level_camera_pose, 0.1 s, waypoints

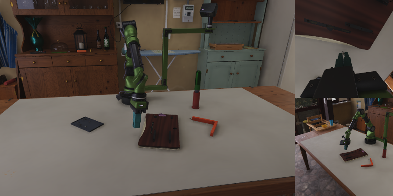R -53 453 820, -9 98 -15, 33 -11 -94, 6. Camera 507, 0 36 93, 100 0 0
R487613455491598485533489406006

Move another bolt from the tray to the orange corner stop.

R512613458494598484554489416008
